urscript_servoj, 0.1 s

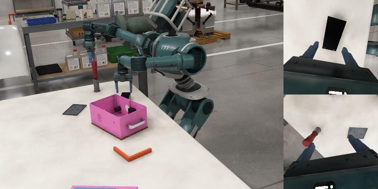R joints 123 65 -102 101 -73 105 -113, 419 -342 268, -1 0 -100, 50 87 0, 110. L joints 94 -12 -99 92 -87 80 -22, 302 -146 76, 1 0 -100, -81 58 -1, 77. Torso joints 303. Base. Camera 1170 1598 833, -46 -81 -38, -86 51 -5
servoj([2.1395, 1.1306, -1.7776, 1.7672, -1.2742, 1.8278, -1.9684]) # right
rq_move(0) # right
servoj([1.6351, -0.2027, -1.7250, 1.6107, -1.5192, 1.4024, -0.3915]) # left
rq_move(77) # left
set_torso([0.303])
set_base([0.000, 0.000, 0.0000])

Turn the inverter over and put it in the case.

servoj([1.6205, -0.2032, -1.7419, 1.6104, -1.5340, 1.3890, -0.3983]) # left
set_base([0.000, 0.000, -0.0001])
